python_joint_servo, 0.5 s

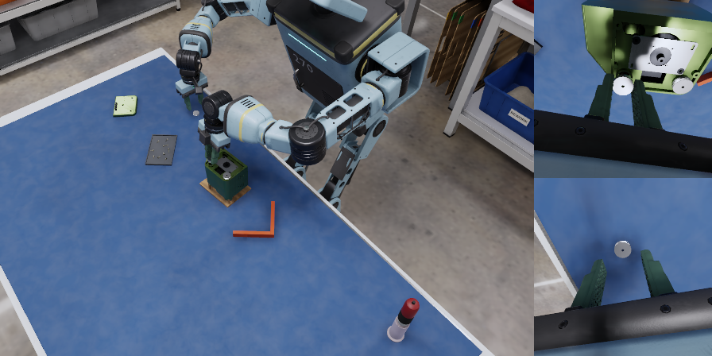R joints 33 67 -32 120 -119 86 -50, 355 -377 54, 0 0 -100, 100 -1 0, 44. L joints 104 7 -94 86 -108 83 -100, 507 -32 159, 21 0 -98, 1 100 0, 23. Torso joints 456. Base. Camera 1017 871 1329, -40 -48 -78, -78 63 1
right.servo_j([0.578, 1.168, -0.561, 2.089, -2.069, 1.502, -0.871])
right.gripper.move(0.044)
left.servo_j([1.812, 0.126, -1.635, 1.502, -1.887, 1.446, -1.741])
left.gripper.move(0.023)
torso.move(0.456)
base.move(0.000, 0.000, 0.000)

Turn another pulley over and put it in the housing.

left.servo_j([1.802, 0.124, -1.643, 1.501, -1.897, 1.437, -1.736])
left.gripper.move(0.000)
